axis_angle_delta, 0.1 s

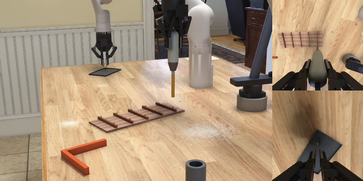R 395 -741 52, 0 1 -100, -99 15 0, 10. L 272 -29 244, 0 0 -100, -94 -35 0, 36. Camera 678 1230 450, -21 -94 -27, -97 22 -3

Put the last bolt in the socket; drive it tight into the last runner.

right position: 0.0 -0.1 -0.1; rotation: -0.89 -0.33 0.30 0.2
left position: 0.0 0.0 0.1; gripper: 2.6
